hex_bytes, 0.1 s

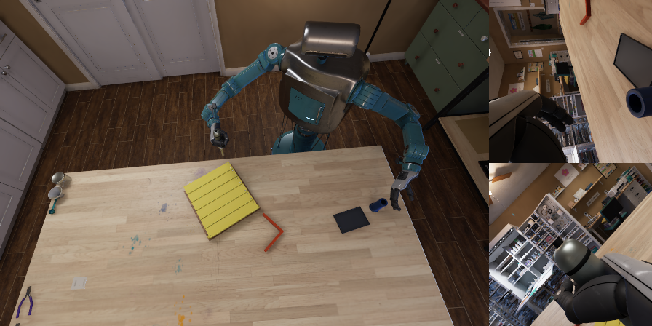R -114 871 541, 86 2 -51, -51 6 -86, 0, tips 35 64 103, 19 38 68, 5 37 67. L 625 973 286, 29 61 -74, 88 15 46, 80, tips 15 1 125, 21 -94 126, 4 -94 125. Base. Camera 1157, -5 89 45, 100 6 0

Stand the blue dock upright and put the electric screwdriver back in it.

800800800800800800FFF8078067F38107F48018008008008008008008008008002AA800800800800800800800800800800807823
